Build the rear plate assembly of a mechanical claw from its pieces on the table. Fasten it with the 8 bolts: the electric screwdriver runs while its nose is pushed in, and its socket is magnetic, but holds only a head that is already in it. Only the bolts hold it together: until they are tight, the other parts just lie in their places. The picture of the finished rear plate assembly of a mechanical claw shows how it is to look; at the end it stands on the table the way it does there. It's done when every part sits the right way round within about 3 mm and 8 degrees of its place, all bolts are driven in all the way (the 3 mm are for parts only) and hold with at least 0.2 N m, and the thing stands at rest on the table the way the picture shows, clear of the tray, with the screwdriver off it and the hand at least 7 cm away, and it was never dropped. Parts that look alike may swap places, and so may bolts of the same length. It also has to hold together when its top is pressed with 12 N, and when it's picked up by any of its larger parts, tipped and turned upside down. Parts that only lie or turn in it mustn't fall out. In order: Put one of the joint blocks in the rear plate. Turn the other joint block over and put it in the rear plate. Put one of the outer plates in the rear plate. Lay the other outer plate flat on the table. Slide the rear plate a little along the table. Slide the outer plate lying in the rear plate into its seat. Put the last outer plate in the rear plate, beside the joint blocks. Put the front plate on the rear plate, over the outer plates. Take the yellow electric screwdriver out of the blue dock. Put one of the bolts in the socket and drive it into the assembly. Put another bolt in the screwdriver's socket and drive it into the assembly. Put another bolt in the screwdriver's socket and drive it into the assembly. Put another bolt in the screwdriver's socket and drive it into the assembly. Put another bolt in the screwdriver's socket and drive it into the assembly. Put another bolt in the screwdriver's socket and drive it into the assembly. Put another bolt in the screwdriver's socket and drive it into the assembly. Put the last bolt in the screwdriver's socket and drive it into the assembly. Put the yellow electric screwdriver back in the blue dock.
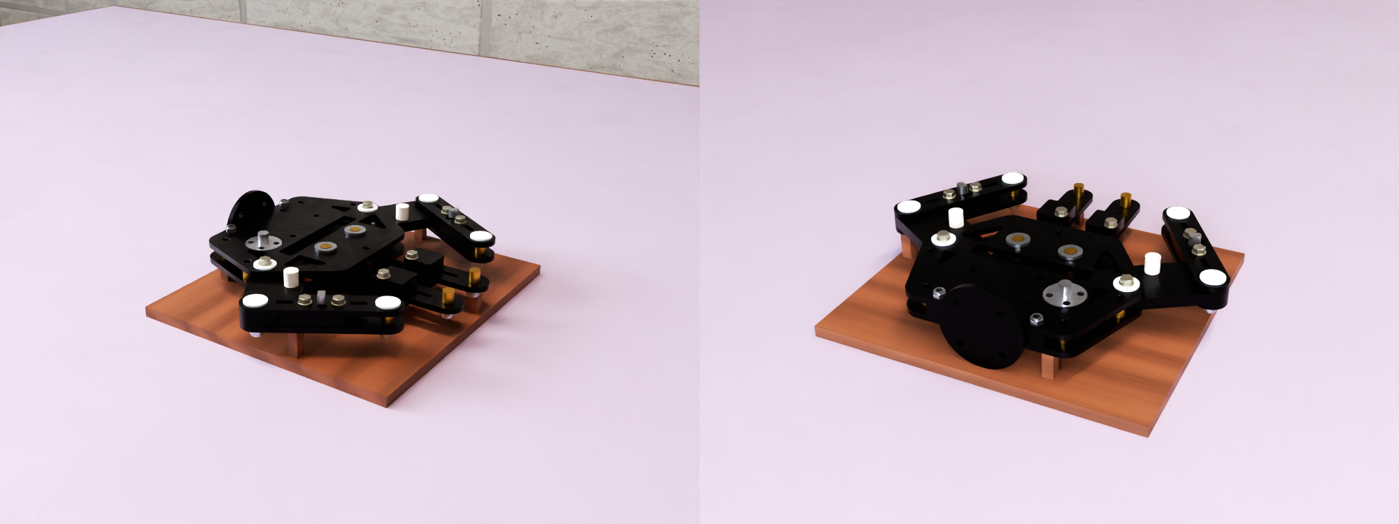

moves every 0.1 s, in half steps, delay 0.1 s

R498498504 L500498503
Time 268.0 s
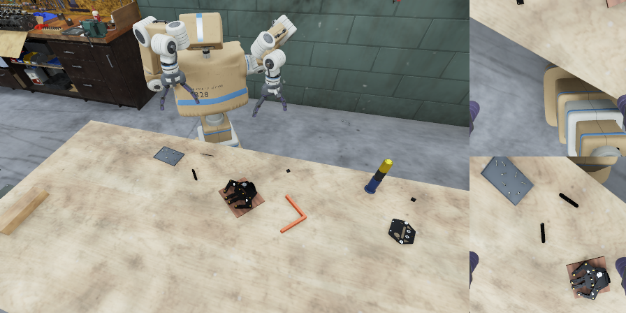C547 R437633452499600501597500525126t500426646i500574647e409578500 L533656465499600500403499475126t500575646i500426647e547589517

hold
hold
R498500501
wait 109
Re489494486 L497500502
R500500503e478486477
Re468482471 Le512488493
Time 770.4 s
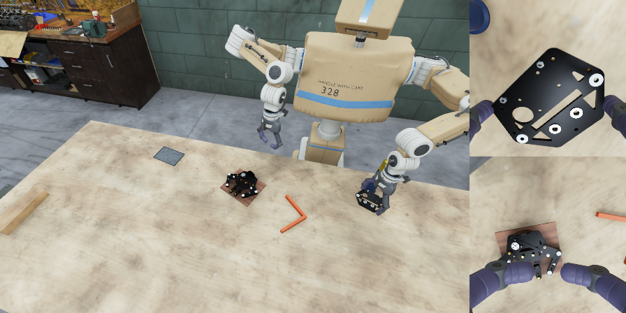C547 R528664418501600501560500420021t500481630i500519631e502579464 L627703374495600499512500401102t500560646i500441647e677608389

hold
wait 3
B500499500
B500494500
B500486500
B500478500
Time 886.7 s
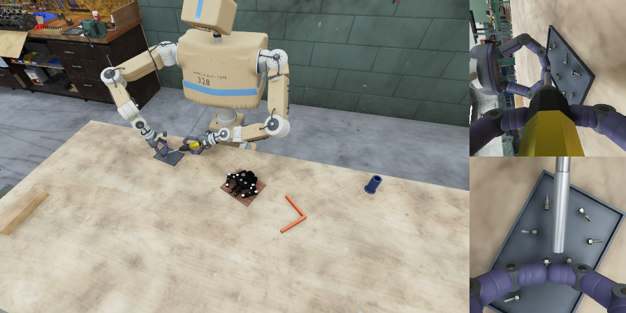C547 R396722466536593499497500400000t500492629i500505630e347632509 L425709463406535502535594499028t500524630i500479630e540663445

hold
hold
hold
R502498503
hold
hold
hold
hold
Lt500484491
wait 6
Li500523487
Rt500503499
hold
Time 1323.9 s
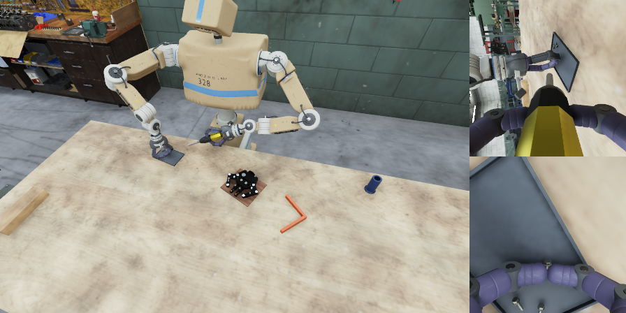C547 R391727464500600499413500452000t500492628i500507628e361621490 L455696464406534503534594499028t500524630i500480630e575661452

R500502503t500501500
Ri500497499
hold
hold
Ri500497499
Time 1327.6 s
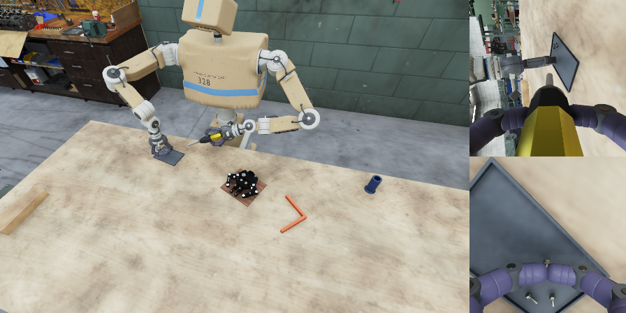C547 R391724464500600499400500491000t500492629i500506630e357625494 L455696464406534503534594499028t500524630i500480630e575660452

R504496505500596500500
R504498505500598500500
R505498504501598502500
R504496502501596502500e503508498
R504496502498594501500
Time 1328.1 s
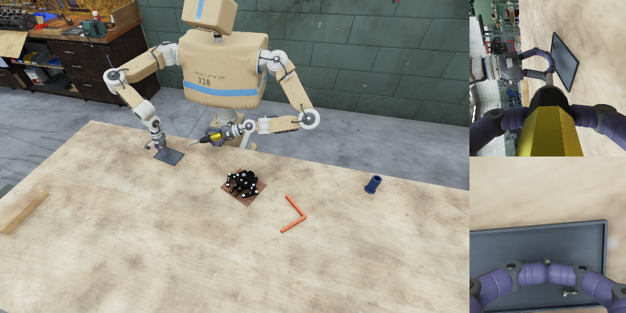C547 R392724465499600499424499565000t500492629i500506630e357628495 L455696464406534503534594499028t500524630i500480630e575660452

R504496502498596501500
R505498504500598500500
R504498505500598500500
R502496503500598500500e504494495
R504496502500596500500
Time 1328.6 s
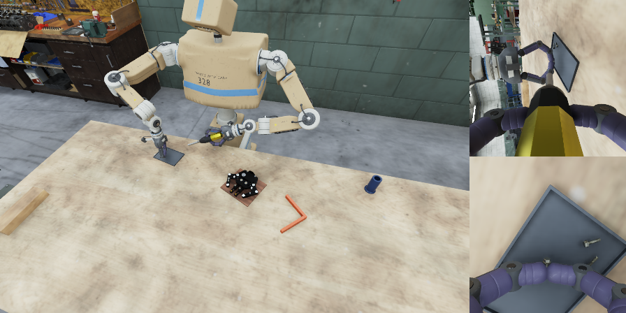C547 R393723466498600500500500600000t500492629i500506630e357631495 L455696464406534503534594499028t500524630i500480630e575660452

R504496502500596500500
R504496505501596502500e504498495
R502496503501598502500e504490492
R504496502500598500500
R505496504500598500500
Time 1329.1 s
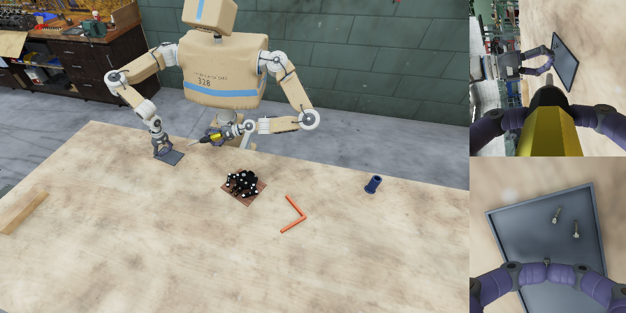C547 R394723467499600502582500557000t500492629i500506630e357630494 L455697464406534503534594499028t500524630i500480630e575661452

R505496504500598500500e503494498
R504496505500596500500
R504494502498596501500
R502498503500596500500e502498496
R504496502500598500500
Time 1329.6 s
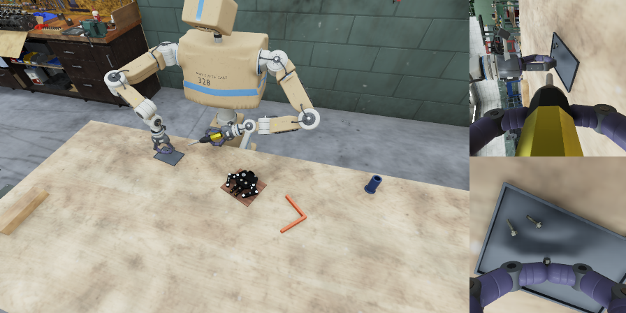C547 R396723467500600502598500481000t500492629i500506630e357630495 L455697464406534503534594499028t500524630i500480630e575660452

R504494502500596500500e503498498
R502494503500596500500t500502499i500496498
R502498503502596499500e502494496
R502500503502596496500
R504496502501588492500 L493502500
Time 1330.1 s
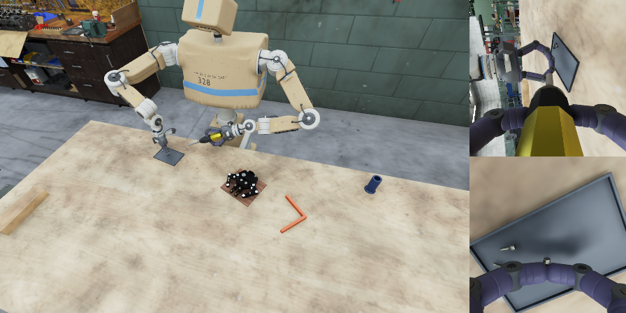C547 R396723466502600501539500408000t500492629i500505630e357629495 L455697464406534503534594499028t500524630i500480630e575661452

R502496503502566486500 L473510498500502500500
R498498504501542482500 L455522496
R497498502500520480500 L439530496502504499500
R497498502500506480500 L433532498
R500498503499500478500 L436526498
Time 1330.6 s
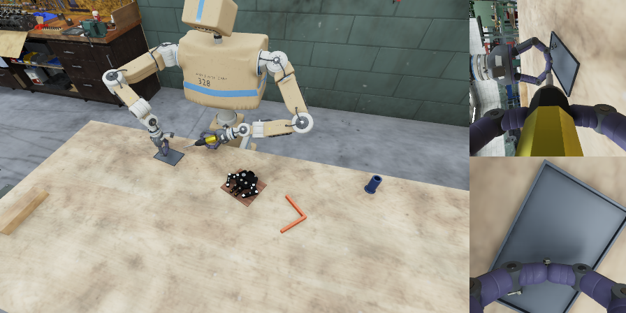C547 R397722466517599500497500400000t500492629i500505630e351632502 L445703463406534505534594499028t500524630i500480630e563666450

R500498503497498480500 L443520500
R500496503498498481500 L450516503
R500496500500500483500 L454514505e447508502
R500496500499500486500 L458512504
R501498502498500491500 L468506501
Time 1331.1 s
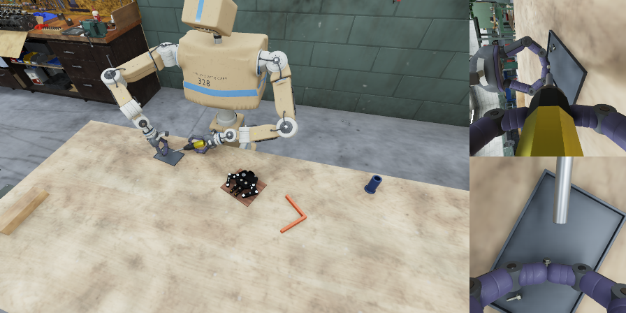C547 R396722466533594499497500400000t500493629i500505630e347633509 L430708463406534505534594499028t500524630i500480630e549670451

hold
hold
hold
hold
L501496502
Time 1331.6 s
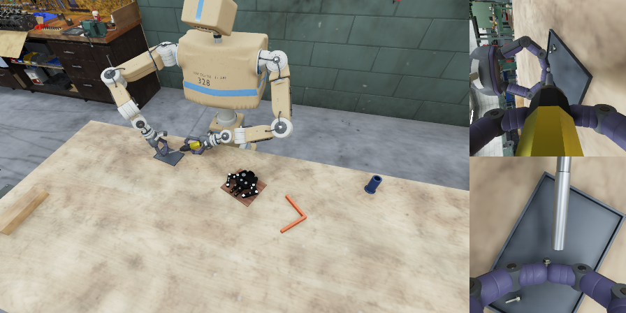C547 R396722466536593499497500400000t500493629i500505630e347633510 L427709463406534505534594499028t500524630i500480630e547671451

Ri500496497
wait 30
Ri500495497
Rt500502500
hold
hold
Rt500502499
hold
hold
hold
hold
hold
hold
hold
hold
hold
hold
hold
hold
hold
hold
hold
L501496504
L498496511
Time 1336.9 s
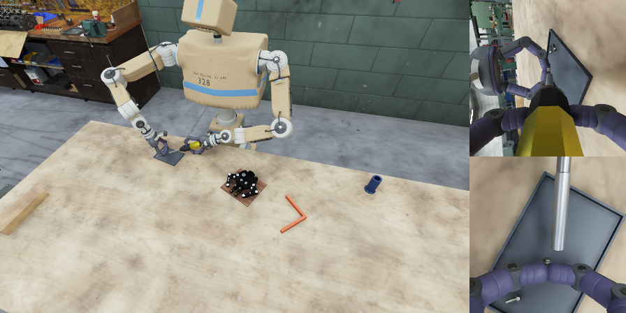C547 R396722466536593499497500400000t500493629i500505630e347633510 L427709463406534505534594499028t500524630i500480630e546671451

L495496514
L494496512
R501494502 L496498508
L498498504
R503496500 L497498502t500483492
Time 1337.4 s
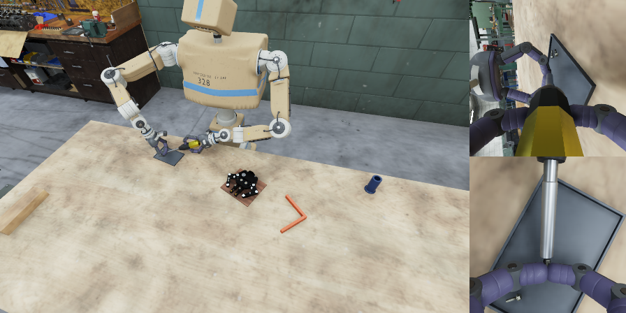C547 R396722466536593499497499400000t500493629i500505630e346633510 L425710465406534505534594499028t500524630i500480630e545672452

L496498501
L496498501
L496498501
L496498501
L494498502
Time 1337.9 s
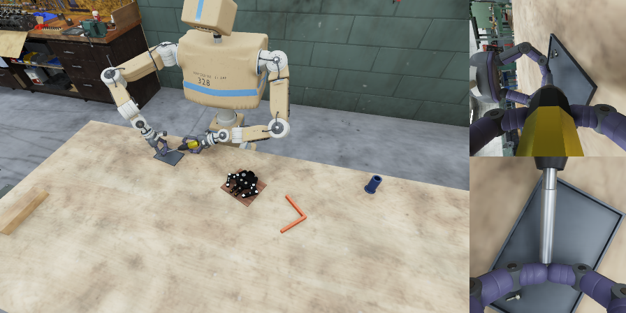C547 R396722466535594499497500400000t500493629i500505630e346633510 L424710465406534505534594499028t500524630i500480630e544672453

L494498502
L494500502
L493500500
L493498500
hold
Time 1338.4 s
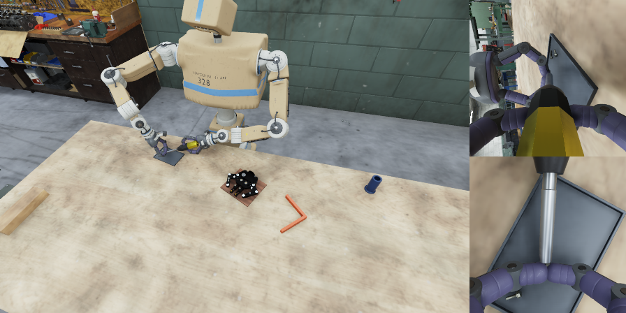C547 R396722466535594499497500400000t500492630i500505630e346633510 L423711465406535505535594499028t500524630i500480630e542672453

Ri500494496
R508498501t500503498 L497498502
Rt500504498i500493495
Rt500503499 L498496504
R507494500i500494496 L502494503
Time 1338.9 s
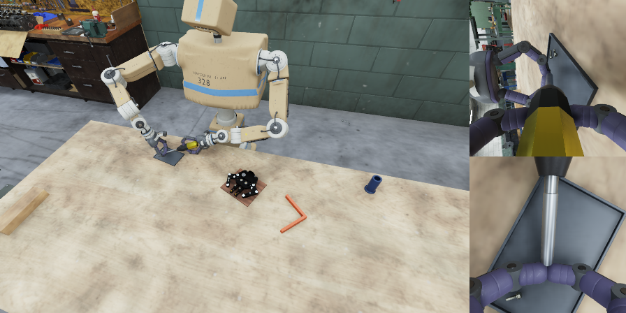C547 R396723467535594499497500400000t500493629i500505630e346633510 L422711465406535505535594499028t500524630i500480630e542672453

L505494504
Rt500502499 L504494502
Rt500503499 L504494502
Ri500493495
Rt500504498
